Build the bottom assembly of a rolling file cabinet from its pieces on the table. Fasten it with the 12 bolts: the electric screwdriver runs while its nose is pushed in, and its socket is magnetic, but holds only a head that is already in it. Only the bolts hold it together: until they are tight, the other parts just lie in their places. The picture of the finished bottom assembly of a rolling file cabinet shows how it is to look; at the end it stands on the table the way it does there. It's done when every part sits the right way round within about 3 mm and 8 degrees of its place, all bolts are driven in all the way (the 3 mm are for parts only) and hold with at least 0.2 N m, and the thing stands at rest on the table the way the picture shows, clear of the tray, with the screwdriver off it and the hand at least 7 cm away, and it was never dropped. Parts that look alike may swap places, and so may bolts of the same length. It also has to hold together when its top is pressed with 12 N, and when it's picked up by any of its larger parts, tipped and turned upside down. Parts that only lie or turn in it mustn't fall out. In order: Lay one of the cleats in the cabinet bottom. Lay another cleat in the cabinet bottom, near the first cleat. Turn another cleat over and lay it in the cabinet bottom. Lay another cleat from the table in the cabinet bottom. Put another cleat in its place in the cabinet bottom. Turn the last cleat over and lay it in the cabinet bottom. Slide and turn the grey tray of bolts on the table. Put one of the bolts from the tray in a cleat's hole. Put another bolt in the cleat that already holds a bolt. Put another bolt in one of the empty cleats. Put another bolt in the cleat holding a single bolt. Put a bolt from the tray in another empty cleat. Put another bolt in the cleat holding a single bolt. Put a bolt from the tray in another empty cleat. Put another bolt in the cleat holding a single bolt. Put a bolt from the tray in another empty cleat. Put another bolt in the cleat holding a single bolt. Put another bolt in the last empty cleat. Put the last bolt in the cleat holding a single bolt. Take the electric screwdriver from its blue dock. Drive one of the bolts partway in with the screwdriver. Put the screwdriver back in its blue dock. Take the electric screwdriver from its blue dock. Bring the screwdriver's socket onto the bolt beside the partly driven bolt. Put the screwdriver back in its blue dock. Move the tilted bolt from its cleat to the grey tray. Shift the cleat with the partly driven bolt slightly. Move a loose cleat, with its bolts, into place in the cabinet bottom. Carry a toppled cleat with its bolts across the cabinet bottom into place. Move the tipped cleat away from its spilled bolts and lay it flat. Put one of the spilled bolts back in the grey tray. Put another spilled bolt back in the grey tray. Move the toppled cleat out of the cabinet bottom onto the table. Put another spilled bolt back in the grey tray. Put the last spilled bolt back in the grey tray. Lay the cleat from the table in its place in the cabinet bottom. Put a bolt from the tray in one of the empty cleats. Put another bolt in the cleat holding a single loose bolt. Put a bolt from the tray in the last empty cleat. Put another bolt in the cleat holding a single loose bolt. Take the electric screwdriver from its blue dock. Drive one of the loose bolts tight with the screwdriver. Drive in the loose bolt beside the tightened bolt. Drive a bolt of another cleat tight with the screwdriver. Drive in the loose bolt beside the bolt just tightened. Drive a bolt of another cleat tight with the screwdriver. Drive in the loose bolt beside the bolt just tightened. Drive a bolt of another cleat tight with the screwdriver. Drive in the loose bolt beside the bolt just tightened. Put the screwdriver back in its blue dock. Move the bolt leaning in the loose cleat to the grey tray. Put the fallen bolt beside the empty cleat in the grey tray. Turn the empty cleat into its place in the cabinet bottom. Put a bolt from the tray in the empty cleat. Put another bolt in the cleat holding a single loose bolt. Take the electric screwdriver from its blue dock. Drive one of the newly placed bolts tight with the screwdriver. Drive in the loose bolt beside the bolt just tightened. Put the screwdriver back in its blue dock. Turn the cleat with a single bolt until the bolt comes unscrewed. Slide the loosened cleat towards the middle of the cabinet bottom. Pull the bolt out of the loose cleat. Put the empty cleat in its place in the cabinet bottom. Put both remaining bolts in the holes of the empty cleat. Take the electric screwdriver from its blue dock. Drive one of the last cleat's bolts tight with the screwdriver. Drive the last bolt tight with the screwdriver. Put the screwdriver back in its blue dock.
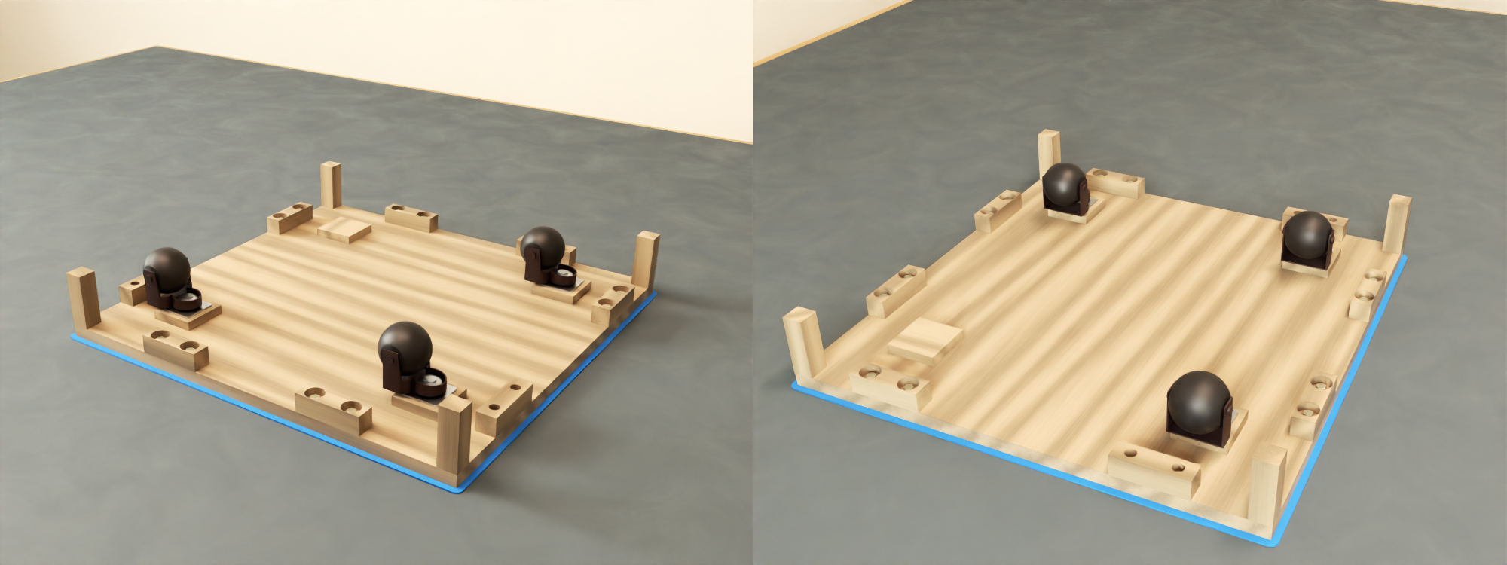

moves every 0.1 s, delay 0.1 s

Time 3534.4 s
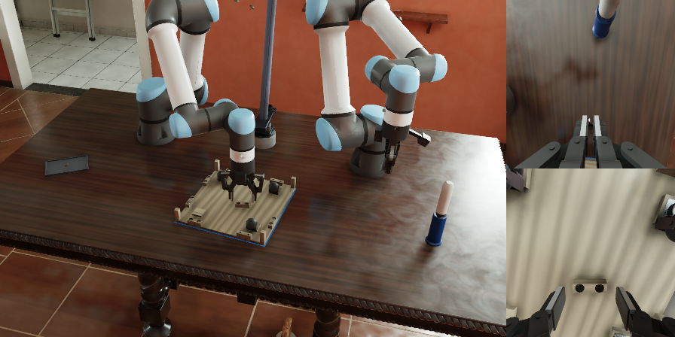C534 R493758586500600499599499487062 L599713564500600501474501403006

R499510500
R499507500
R500504500
hold
R500501501
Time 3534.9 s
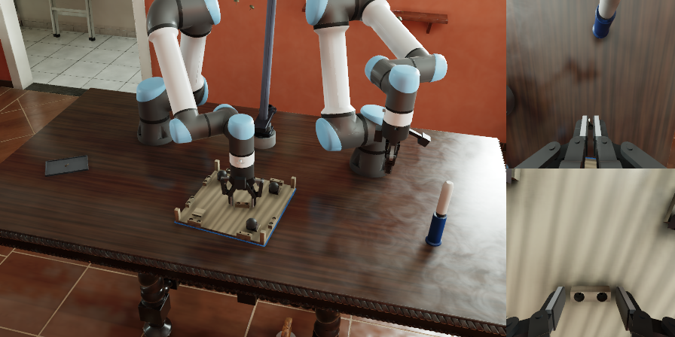C534 R493762586500600499599499487062 L599713565500600501474501403006

R500500501500500500472
R500500500
hold
hold
hold
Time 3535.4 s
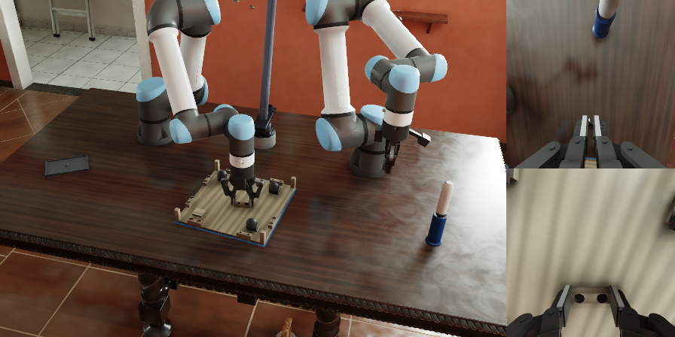C534 R493762586500600499599499487045 L599713564500600501474501403006

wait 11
R500500500
R500497500
R500493500
R501487500500498500500
R503483501500495500500
R505479501500492501500
R506478501501489501500
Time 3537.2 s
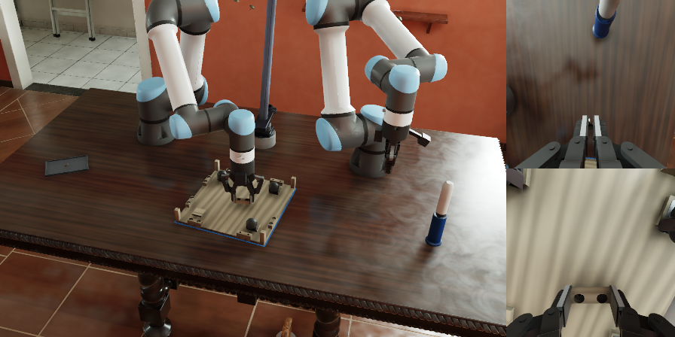C534 R494756587500600499600500492045 L599713564500600501474501403006

R508476502501485500500
R511478503500483500500
R514481502500482500500
R516487503501482500500
R520492504500483500500
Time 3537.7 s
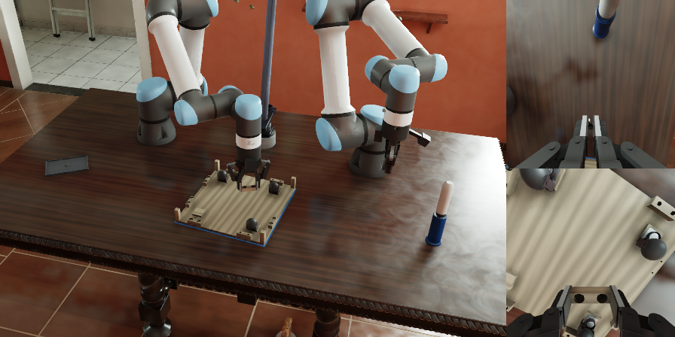C534 R499744588500600500598500522045 L599713564500600501474501403006

R523496505500483500500
R525498505500482500500
R527500506500482499500
R526501507500482499500
R525501506500482500500
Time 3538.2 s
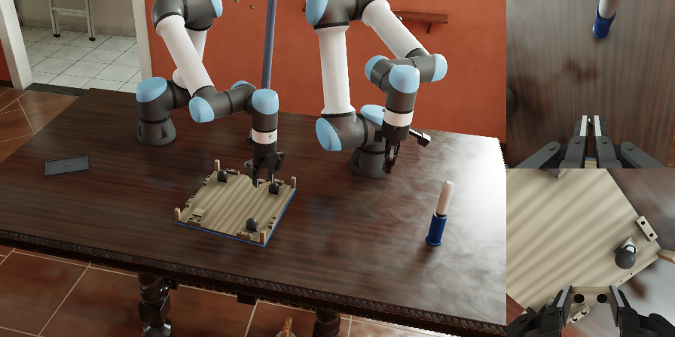C534 R513743591500600500585500553045 L599713564500600501474501403006

R524502505500482500500
R521506504500483500500
R518511504500483499500
R514515503500482499500
R511520503500482499500
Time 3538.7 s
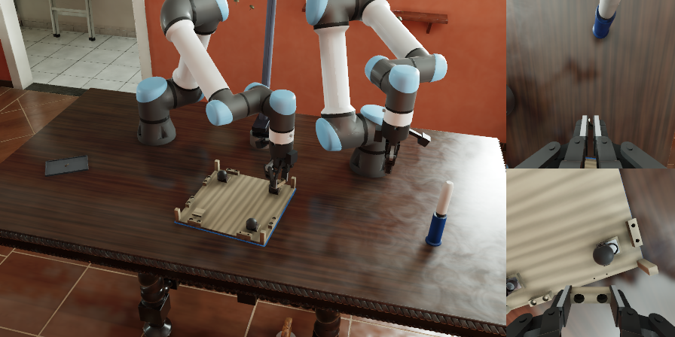C534 R524747593500600500563500578045 L599713564500600501474501403006

R508521502500484500500
R506520501500486500500
R505516500499489500500
R504511500499493500500
R502506501500496500500
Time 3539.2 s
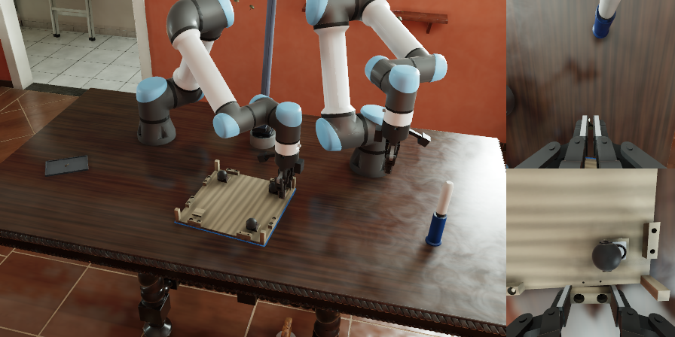C534 R528756594500600499540501592045 L599713565500600501474501403006

hold
R500501500500499499500
hold
hold
R500499500
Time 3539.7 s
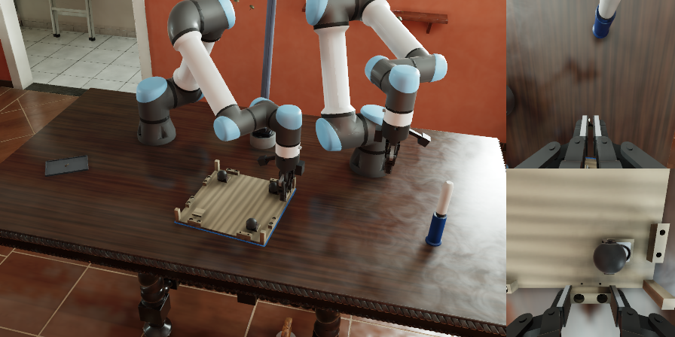C534 R528758594501600500537500593045 L599713564500600501474501403006

hold
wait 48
R500501500
R500504500
R500505500
R500505500
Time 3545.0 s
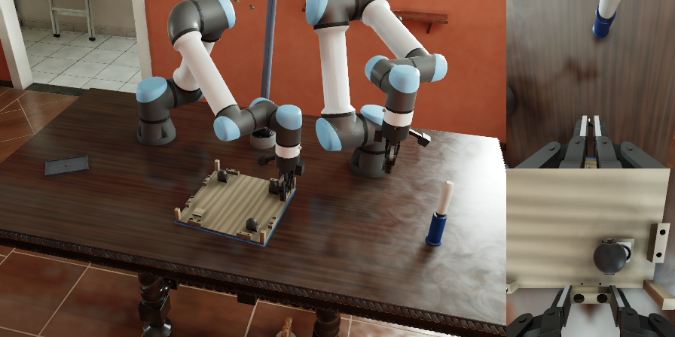C534 R528759594500600500537500593045 L599713564500600501474501403006

R500505500
R499505501
R499504500
R499504500
R500505500
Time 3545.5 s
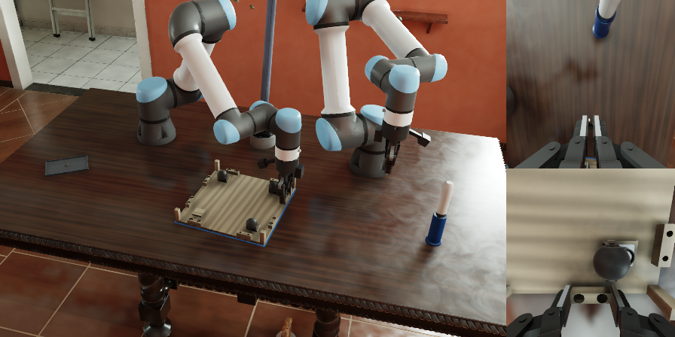C534 R528761594500600500537500593045 L599713564500600501474501403006

R500505500
R500504500
R500500500
hold
hold
hold
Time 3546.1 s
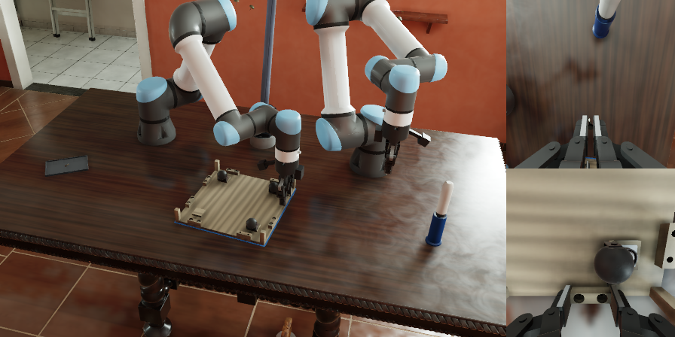C534 R528762594501600500537500593045 L599713565500600501474501403006

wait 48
R500500500500500500514
R500500500500500501509
hold
R500500500500500500500
hold
hold
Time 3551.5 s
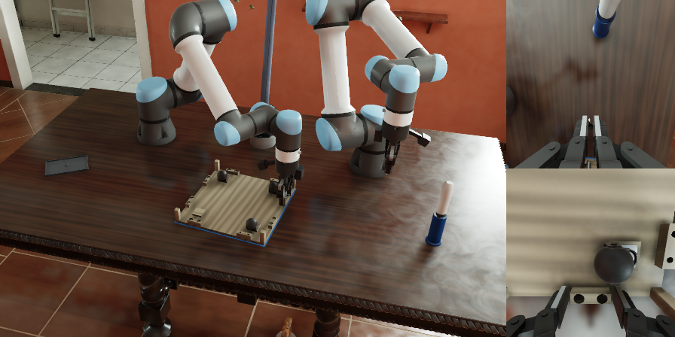C534 R528762594500600500537500593055 L599713564500600501474501403006

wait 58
R500498500
R500494500
R499487500500501500500
R498481501500502501500
R493474501501504503500
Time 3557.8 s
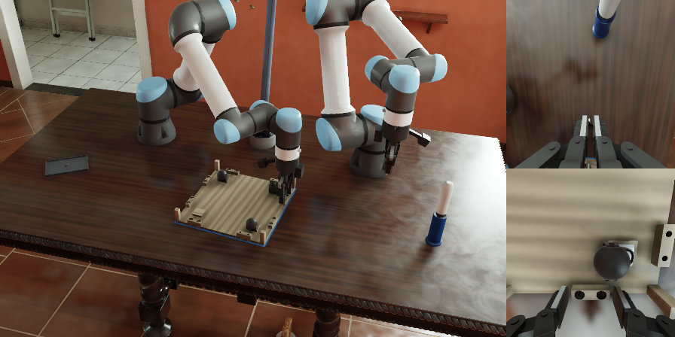C534 R528758594500600500538500592055 L599713564500600501474501403006

R488470502502505504471
R478471504503507505500
R468476507503509506500
R459484508503510506500
R452491510504510506500
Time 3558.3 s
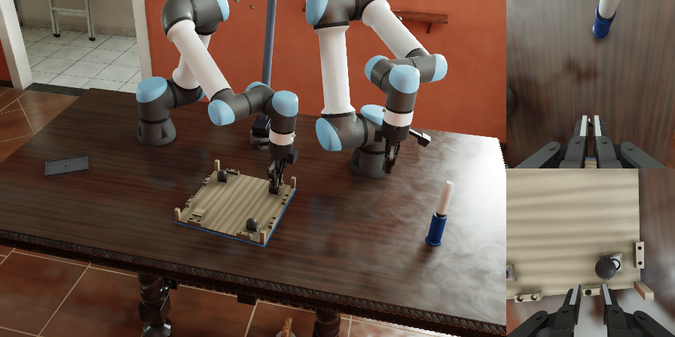C534 R516744596492600504550501587026 L599713564500600501474501403006

R449497510505510506500
R448499510505510507500
R448500510505510507500
R447500510505510506500
R447500511505510506500
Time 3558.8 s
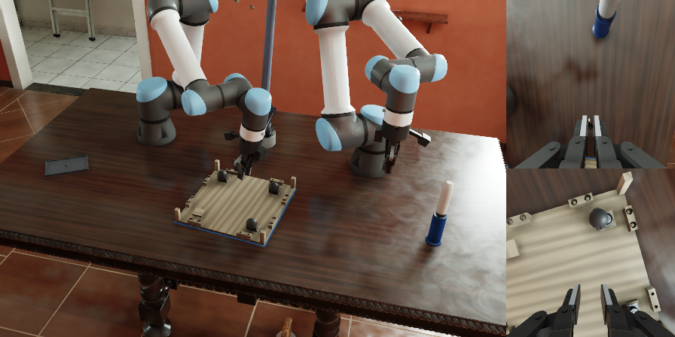C534 R489743602484598514565500576026 L599713564500600501474500403006

R447500511505510506500
R448500511506510506500
R449500511506510506500
R448500510506510506500
R447500509506510505500
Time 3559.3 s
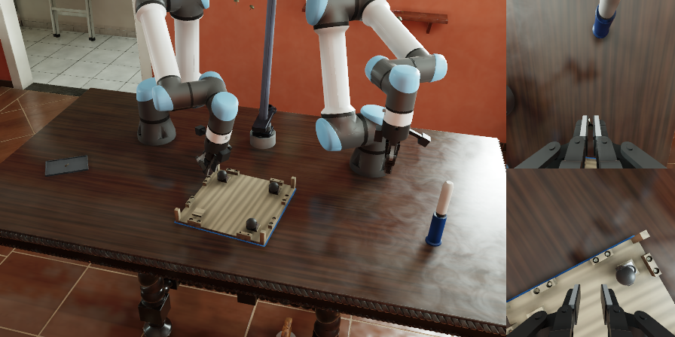C534 R464742607479594526577500564026 L599713564500600501474501403006

R447500509506510505500
R447499510506510505500
R447500511507510505500
R448500511507510504500
R448500511507510504500
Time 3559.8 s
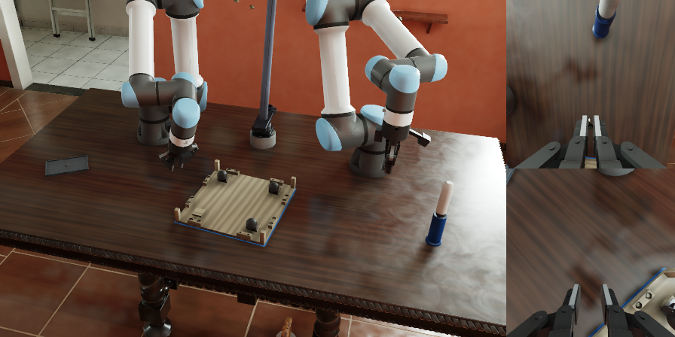C534 R432742614479588542589500546026 L599713564500600501474500403006

R449500511507510504500
R448500511507510504500
R448500510507509504500
R448499509507509503500
R447499509507510503500
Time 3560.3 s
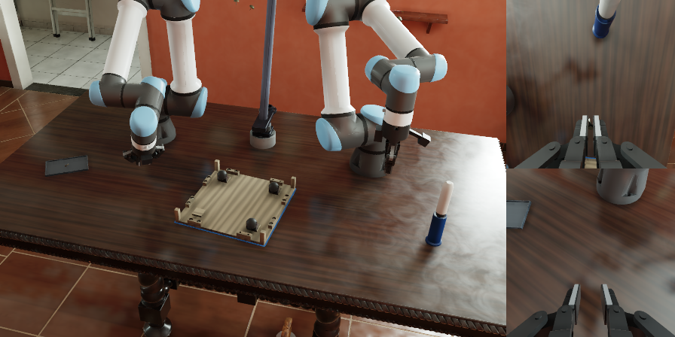C534 R405742620483581556596500529026 L599713564500600500474500403006

R447499509508510503500
R448500509508510502500
R448500509508510502500
R447499509508509502500
R448500510507509501500
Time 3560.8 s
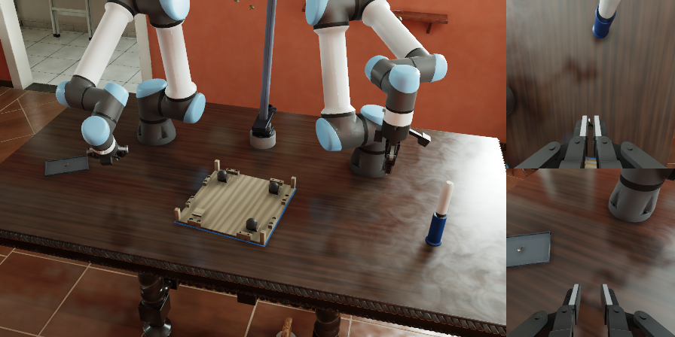C534 R376742625494573568600500510026 L599713565500600500474500403006

R448500511507510501500
R448501511508510501500
R448501511508509500500
R449502511508509500500
R451505511508510500500
